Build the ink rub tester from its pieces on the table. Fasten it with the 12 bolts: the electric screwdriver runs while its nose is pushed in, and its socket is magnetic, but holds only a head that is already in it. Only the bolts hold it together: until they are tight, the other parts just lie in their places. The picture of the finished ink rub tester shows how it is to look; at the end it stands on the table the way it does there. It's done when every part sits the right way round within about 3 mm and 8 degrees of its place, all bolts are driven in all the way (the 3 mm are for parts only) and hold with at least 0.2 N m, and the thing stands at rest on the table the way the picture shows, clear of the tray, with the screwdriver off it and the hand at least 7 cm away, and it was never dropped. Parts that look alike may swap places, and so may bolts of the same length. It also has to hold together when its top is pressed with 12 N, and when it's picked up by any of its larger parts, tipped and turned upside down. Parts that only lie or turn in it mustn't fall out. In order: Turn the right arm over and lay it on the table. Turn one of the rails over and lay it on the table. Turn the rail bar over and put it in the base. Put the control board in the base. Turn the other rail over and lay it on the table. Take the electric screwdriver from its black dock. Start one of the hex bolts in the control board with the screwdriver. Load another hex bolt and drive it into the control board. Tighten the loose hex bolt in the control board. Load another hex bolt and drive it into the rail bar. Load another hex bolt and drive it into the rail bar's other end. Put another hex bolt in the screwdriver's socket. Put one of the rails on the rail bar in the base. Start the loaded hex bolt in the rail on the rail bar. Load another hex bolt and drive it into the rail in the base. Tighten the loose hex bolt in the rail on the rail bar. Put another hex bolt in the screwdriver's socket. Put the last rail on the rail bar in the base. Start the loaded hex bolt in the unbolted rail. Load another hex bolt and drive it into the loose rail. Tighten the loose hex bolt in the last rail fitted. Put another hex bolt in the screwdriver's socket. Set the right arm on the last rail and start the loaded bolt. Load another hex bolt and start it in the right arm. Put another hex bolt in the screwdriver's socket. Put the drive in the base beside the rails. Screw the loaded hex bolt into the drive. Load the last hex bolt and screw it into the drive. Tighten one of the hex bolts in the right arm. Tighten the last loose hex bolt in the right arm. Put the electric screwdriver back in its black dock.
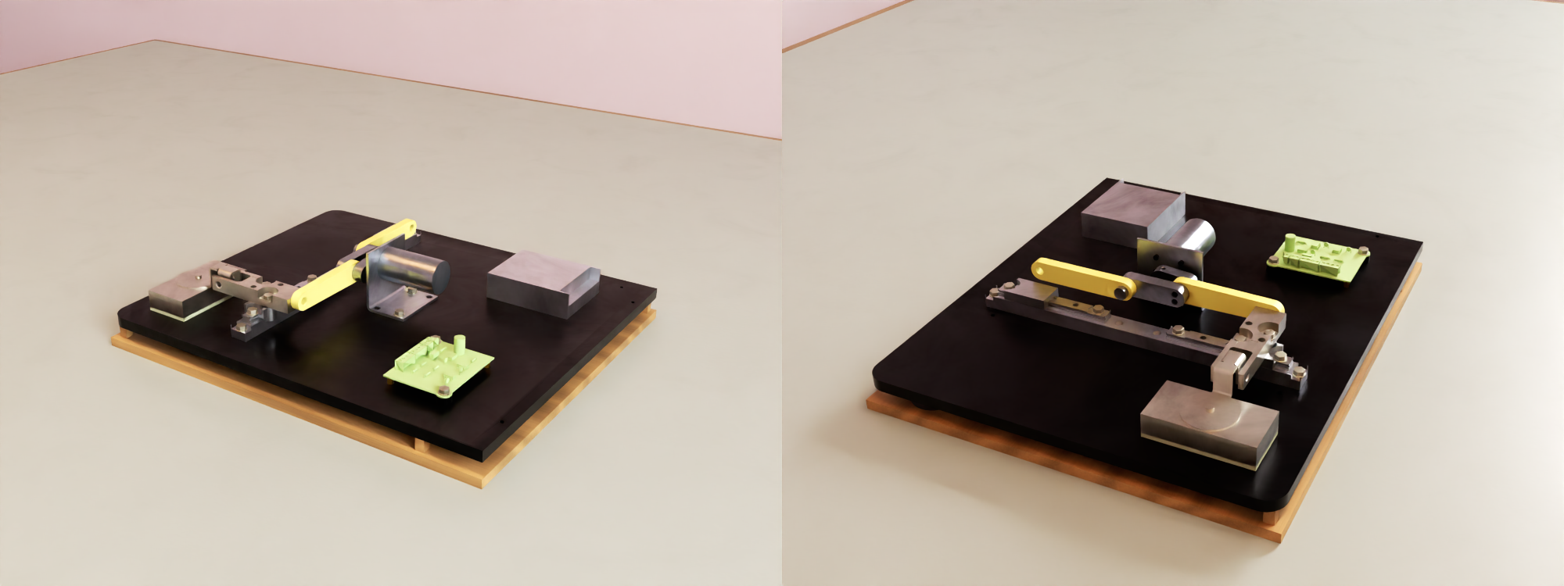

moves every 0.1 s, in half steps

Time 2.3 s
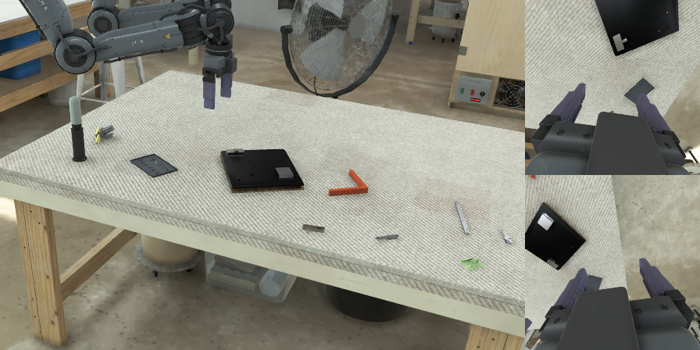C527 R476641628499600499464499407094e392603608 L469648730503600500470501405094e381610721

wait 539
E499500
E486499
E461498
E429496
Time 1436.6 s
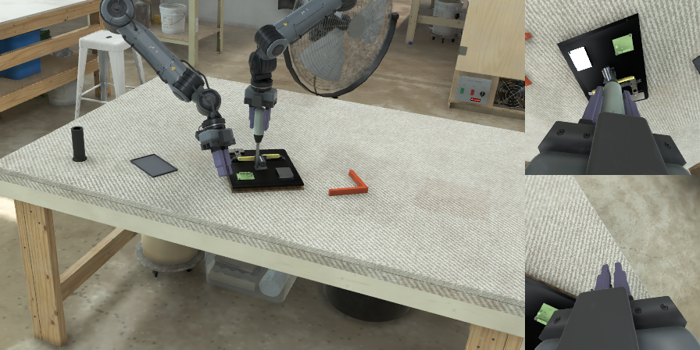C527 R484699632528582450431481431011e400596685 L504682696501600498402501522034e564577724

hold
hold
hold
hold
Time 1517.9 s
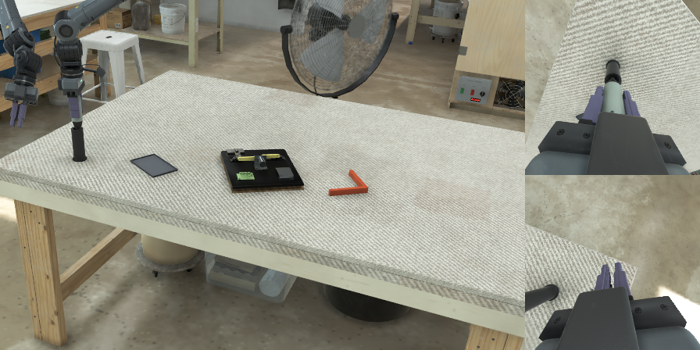C527 R311695690492582443403481486011e273594783 L356685710499600499489501599034e414573720

hold
L500516500
L500518500
hold
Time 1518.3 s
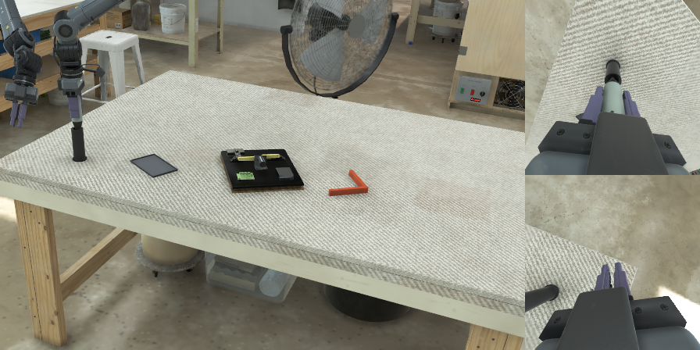C527 R311695690492582443403481486011e273594783 L356685710499600499489501599034e414573720

hold
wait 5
L500520502498500502515
hold
hold
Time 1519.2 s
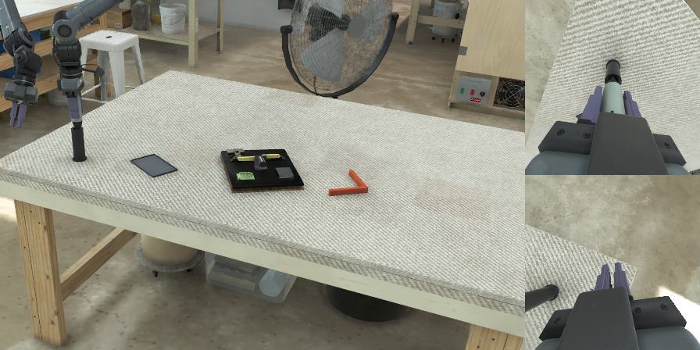C527 R310695690492582443403481486011e273594783 L355685710500600499489501599037e413574721

L502518502499500504500
hold
hold
L498494498500500502506
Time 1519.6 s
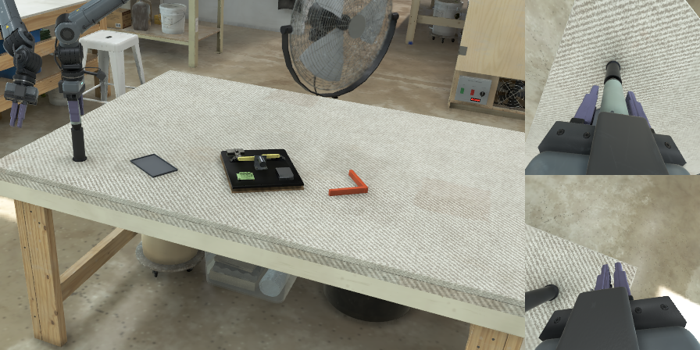C527 R310695690492582443403481486011e273594783 L356687710498600498489501599055e414575721

L498484500
L500462498500500500516
L500436498
L500420498500500500508
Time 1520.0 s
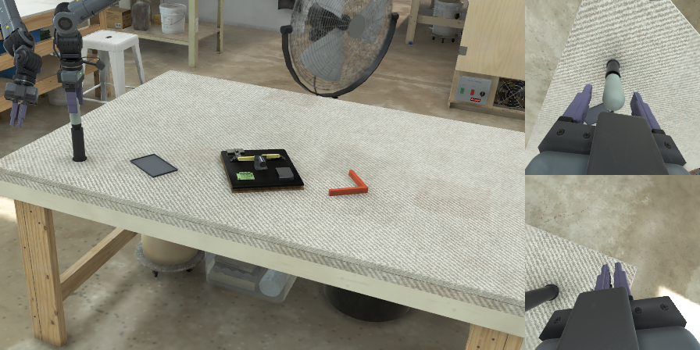C527 R310695690492582443403481486011e273594783 L355676710498600498489501599077e417570716

L500416498
L500430498
L500456500
L502478502e499482492
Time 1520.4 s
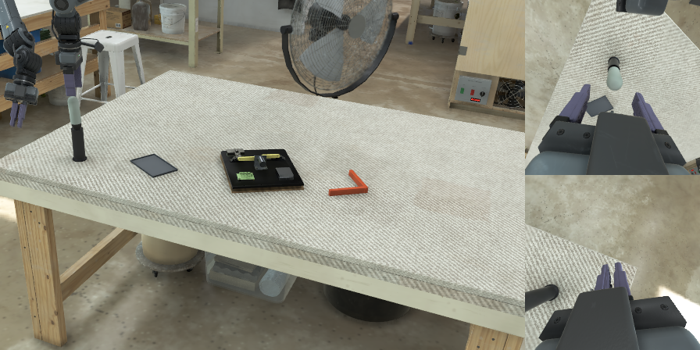C527 R310695690492582443403481486011e273594783 L355663710498600498489501599078e422563711

hold
L498498500500500500505
hold
hold
hold
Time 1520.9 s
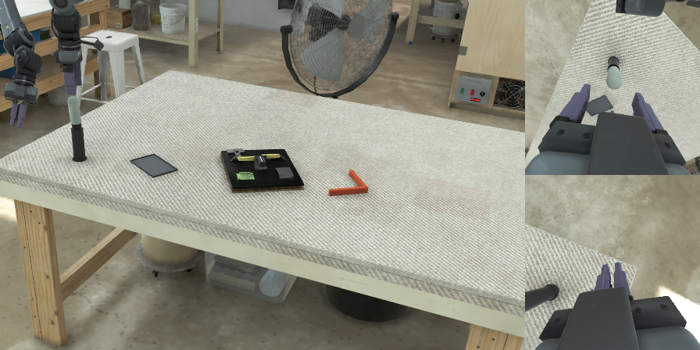C527 R310695691492582443403481486011e273594783 L355663710498600498489501599080e421562711

hold
L500502500500500500497
hold
hold
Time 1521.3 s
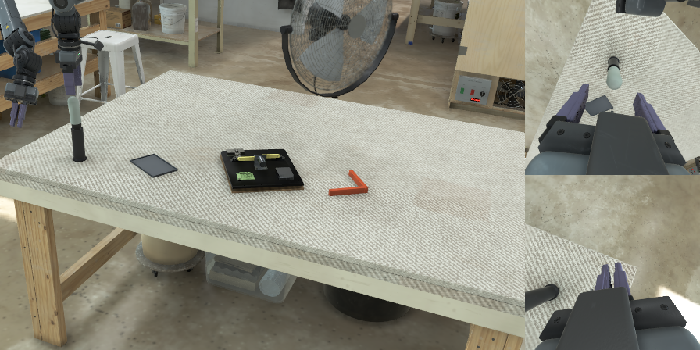C527 R310695690492582443403481486011e273594783 L355663710498600498489501599083e421562711

L500500500500500500507
hold
hold
hold
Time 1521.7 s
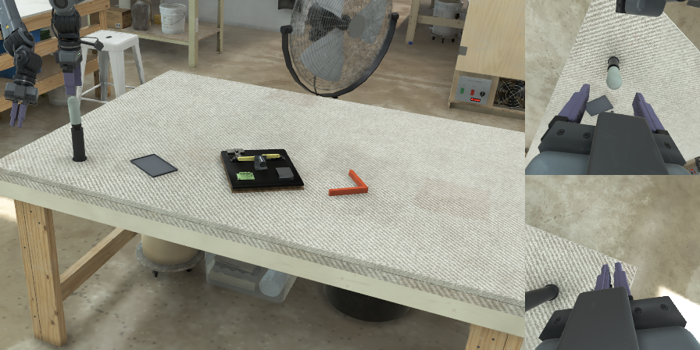C527 R310695690492582443403481486011e273594783 L355663710498600498489501599080e421562711

hold
hold
hold
hold
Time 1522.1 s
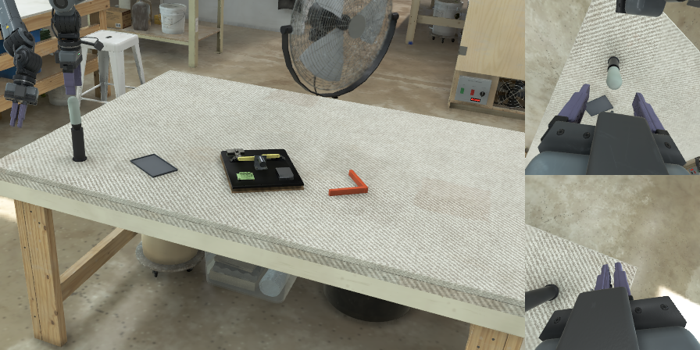C527 R310695690492582443403481486011e273594783 L355663710498600498489501599080e421562711

hold
hold
hold
hold
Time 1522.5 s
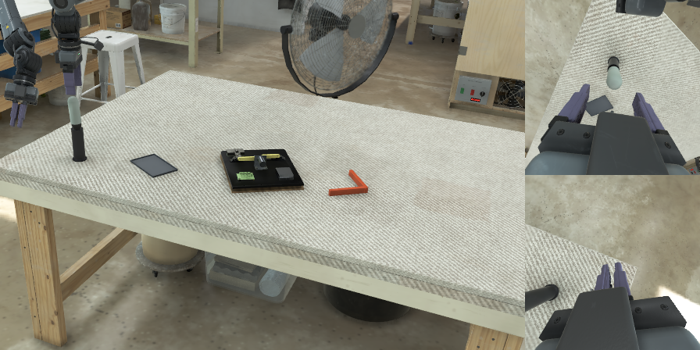C527 R310695690492582443403481486011e273594783 L355663710498600498489501599080e421562711

done
